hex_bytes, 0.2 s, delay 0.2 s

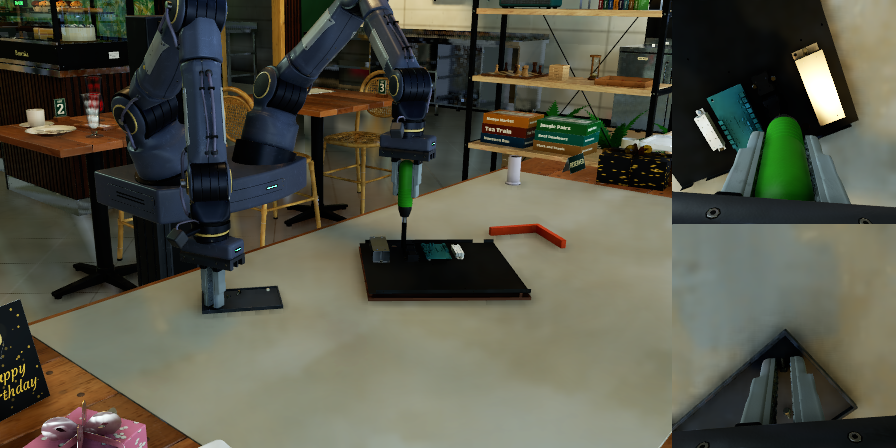R -222 528 1206, 0 100 0, -90 0 44, 10. L 152 388 1469, -1 100 0, -90 0 44, 31. Base. Camera 546, 0 30 95, 100 -1 0

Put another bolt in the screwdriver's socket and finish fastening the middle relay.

800800800800800800EF17FB7FB815800800800FEE800800800
